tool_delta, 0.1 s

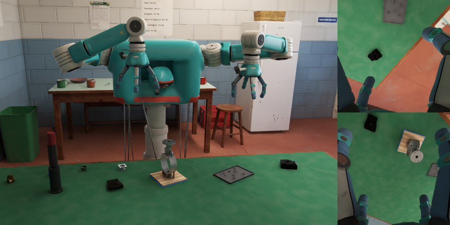R -113 207 1106, 0 100 0, 100 0 3, 126, tips 0 -73 123, 72 0 123, 0 72 123, -72 0 123. L 319 249 1174, 0 100 0, -100 0 4, 96, tips 0 56 123, 96 0 108, 0 -53 123, -96 0 108. Base. Camera 587, 0 27 96, 100 -1 0

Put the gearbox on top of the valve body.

R499500500500500500500t500500500i500500500m500500500r500500500 L492466538500500503492t500494500i500500500m500505500r501500501 B500500500
